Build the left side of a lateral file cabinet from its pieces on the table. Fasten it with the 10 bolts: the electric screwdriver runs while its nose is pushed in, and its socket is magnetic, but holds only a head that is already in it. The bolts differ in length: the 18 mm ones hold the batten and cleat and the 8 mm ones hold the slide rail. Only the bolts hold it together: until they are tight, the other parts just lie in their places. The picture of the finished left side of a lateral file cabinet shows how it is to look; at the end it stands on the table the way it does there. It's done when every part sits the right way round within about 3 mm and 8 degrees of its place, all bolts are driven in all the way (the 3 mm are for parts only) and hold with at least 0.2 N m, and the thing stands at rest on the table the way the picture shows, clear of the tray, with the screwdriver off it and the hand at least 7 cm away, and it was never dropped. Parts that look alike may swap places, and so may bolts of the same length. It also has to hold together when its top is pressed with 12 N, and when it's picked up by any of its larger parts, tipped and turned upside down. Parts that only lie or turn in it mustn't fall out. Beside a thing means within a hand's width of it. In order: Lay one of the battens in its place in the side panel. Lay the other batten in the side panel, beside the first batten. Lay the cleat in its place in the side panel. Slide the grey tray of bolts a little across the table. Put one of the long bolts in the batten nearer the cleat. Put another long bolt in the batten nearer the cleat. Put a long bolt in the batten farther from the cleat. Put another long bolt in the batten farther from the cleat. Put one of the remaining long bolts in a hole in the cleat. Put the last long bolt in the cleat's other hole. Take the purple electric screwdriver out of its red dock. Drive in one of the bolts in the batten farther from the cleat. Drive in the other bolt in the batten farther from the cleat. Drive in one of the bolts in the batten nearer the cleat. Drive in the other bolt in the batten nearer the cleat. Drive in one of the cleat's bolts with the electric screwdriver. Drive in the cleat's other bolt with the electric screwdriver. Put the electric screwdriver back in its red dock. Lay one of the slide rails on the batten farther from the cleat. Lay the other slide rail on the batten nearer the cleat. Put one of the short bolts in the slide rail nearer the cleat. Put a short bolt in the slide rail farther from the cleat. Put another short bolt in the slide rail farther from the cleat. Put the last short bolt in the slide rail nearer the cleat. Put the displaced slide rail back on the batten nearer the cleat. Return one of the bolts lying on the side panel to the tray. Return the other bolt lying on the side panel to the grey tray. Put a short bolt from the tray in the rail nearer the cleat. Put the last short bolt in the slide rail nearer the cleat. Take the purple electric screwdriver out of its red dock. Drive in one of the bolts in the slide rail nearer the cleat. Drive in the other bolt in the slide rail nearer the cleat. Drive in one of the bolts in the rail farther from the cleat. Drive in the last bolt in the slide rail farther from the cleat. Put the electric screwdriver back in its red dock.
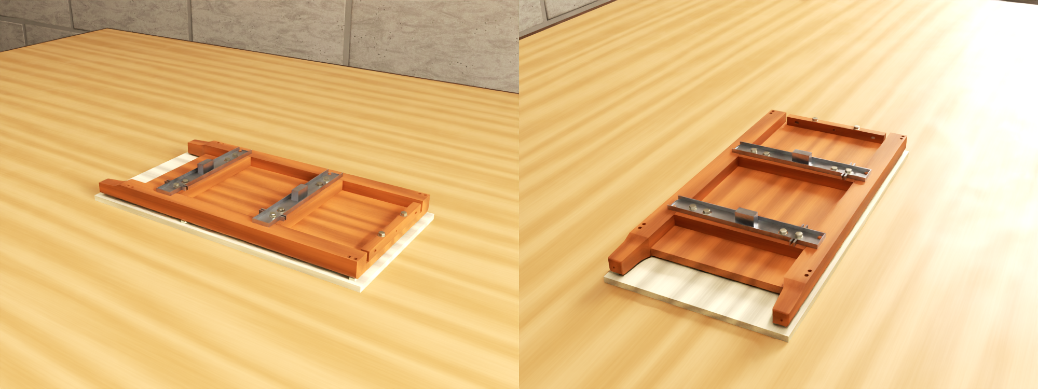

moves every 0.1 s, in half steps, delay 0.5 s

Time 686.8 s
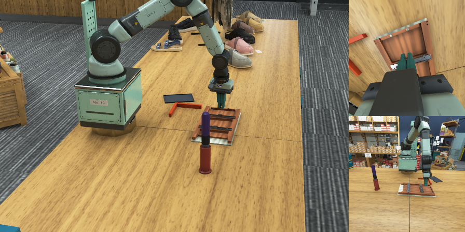C524 R550702720502600507594500466006e501577718

hold
hold
hold
hold
hold
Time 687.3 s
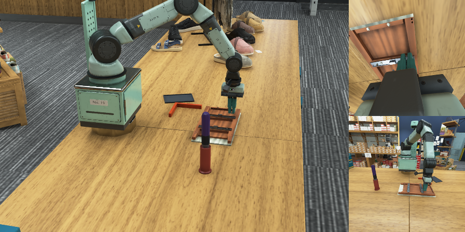C524 R557706715500600498597500474006e505585721

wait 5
R500502498
R500504494
R500504494
R500504494
R498504492
R498504492
hold
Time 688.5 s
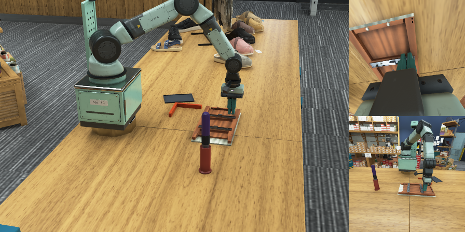C524 R557707715500600498597500474006e505585720

R500502498
R500504500
hold
R500502500
R502502500
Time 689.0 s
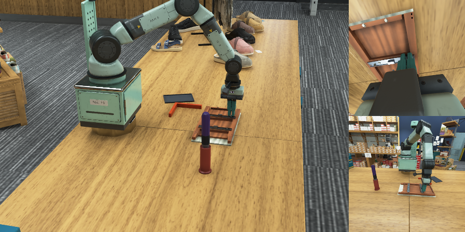C524 R556708713500600498597500474006e505585719

R500504500
hold
R500502500
R500502500
R500504500
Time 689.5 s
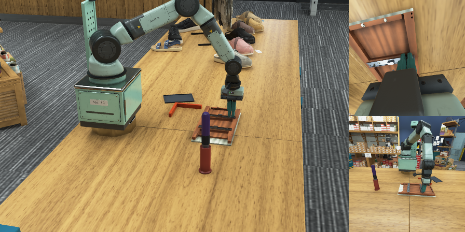C524 R556709713500600498597500474006e506586719

R500500500
hold
hold
hold
hold
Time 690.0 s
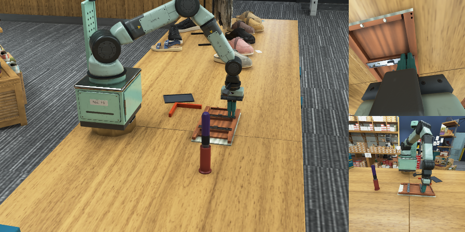C524 R556709713500600498597500474006e506586719

hold
hold
hold
hold
R498502500
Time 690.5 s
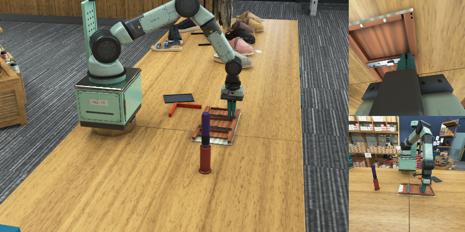C524 R556709713500600498597500474006e506586719

R498502498
hold
R500504498
R502502500
hold
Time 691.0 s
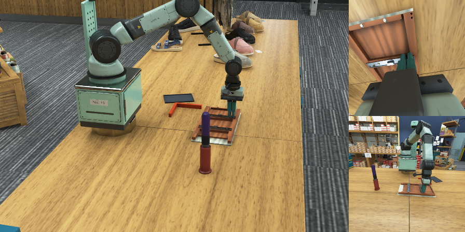C524 R556709713500600498597500474006e506586719

hold
R500502502
hold
hold
R498500500
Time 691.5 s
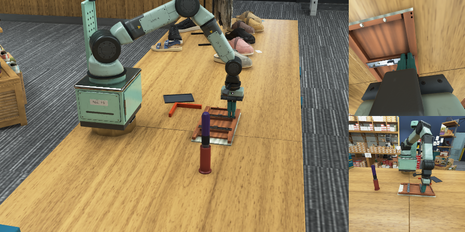C524 R556709713500600498597500474006e506586719

hold
hold
R500502498
R502504500
hold
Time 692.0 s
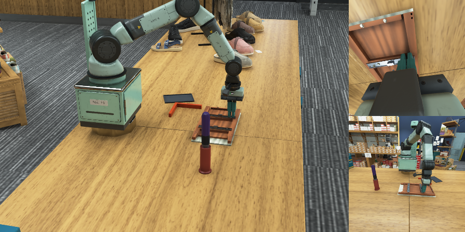C524 R556709713500600498597500474006e506586719

hold
hold
R500502498
hold
hold
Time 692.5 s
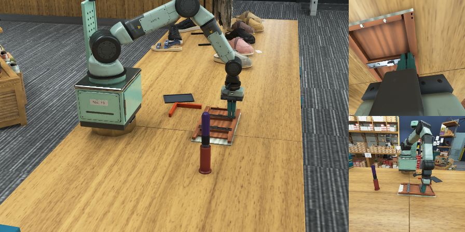C524 R556709713500600499597500474006e506587719

R500502498500500500507
hold
hold
hold
hold
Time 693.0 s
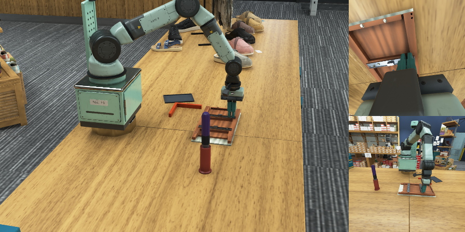C524 R556709713500600499597500474006e506587719

hold
hold
hold
hold
hold
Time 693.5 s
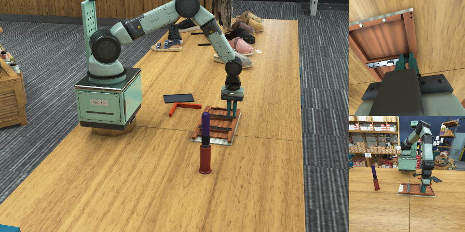C524 R556709713500600499597500474013e506587719

hold
hold
hold
hold
hold
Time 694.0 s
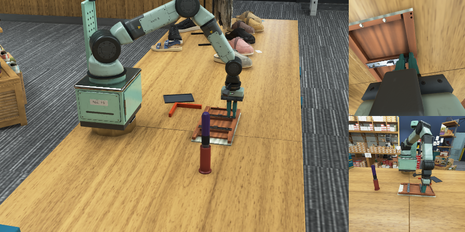C524 R556709713500600499597500474013e506587719

hold
hold
hold
hold
hold
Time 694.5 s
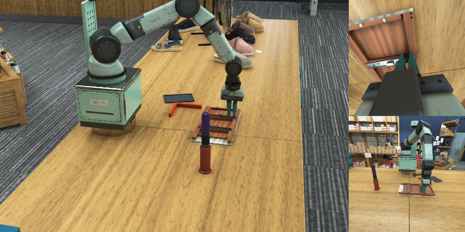C524 R556709713500600499597500474013e506587719

hold
hold
hold
R510534492498506496500
hold
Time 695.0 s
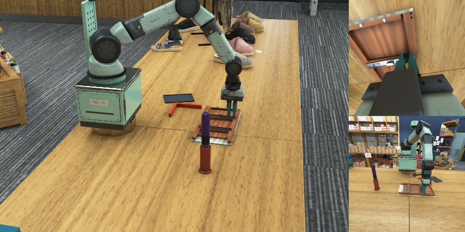C524 R556709713500600499597500474013e506587719

R504502500
hold
hold
hold
hold
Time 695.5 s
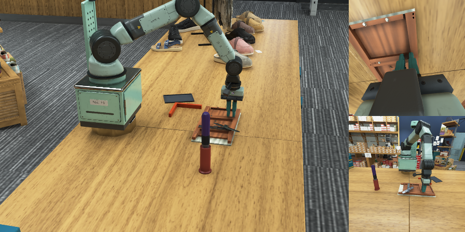C524 R556709713499600500597501476013e506587718

hold
hold
hold
hold
hold
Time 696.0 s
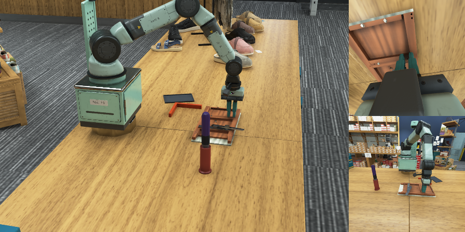C524 R556709713499600499597500475013e506586719

hold
hold
hold
hold
hold
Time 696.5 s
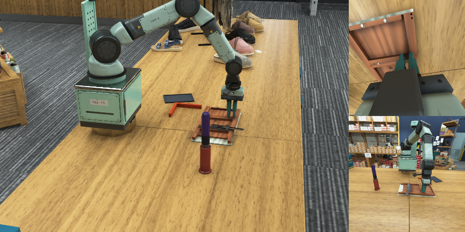C524 R556709713499600499597500475013e506586719

hold
hold
hold
hold
hold
